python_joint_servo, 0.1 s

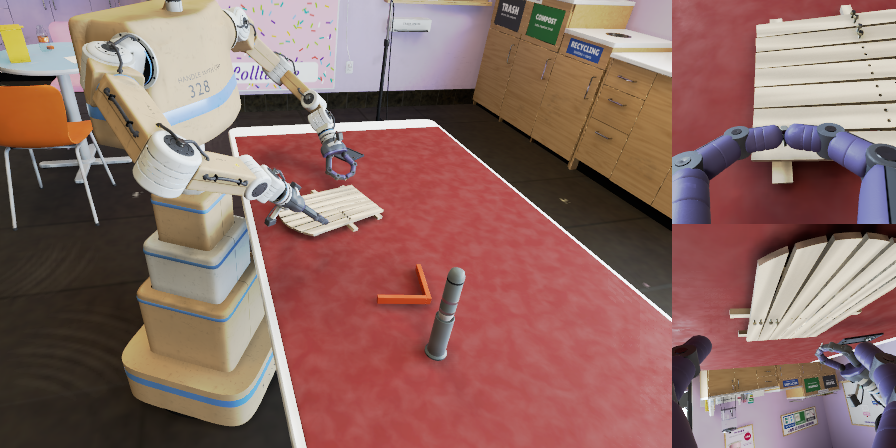R joints 71 40 -107 105 -15 -8 -9, 392 -57 107, 24 72 -65, -87 45 18, 110, tips 0 -64 146, 0 63 147. L joints 16 54 -46 99 -20 -7 135, 432 248 52, 58 -54 -61, -70 -72 -2, 1, tips 0 9 130, 0 -9 131. Torso joints 531. Base. Camera 693 -1058 758, -18 81 -56, 97 25 6
right.servo_j([1.232, 0.693, -1.869, 1.831, -0.256, -0.135, -0.160])
right.gripper.move(0.110)
right.move_thumb(0.000, -0.064, 0.146)
right.move_index(0.000, 0.063, 0.147)
left.servo_j([0.271, 0.949, -0.795, 1.725, -0.357, -0.131, 2.360])
left.gripper.move(0.001)
left.move_thumb(0.000, 0.009, 0.130)
left.move_index(0.000, -0.009, 0.131)
torso.move(0.531)
base.move(0.000, 0.000, 0.000)

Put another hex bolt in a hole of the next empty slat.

left.servo_j([0.248, 0.903, -0.795, 1.720, -0.301, -0.124, 2.319])
left.gripper.move(0.000)
left.move_thumb(0.000, 0.005, 0.128)
left.move_index(0.000, -0.002, 0.126)
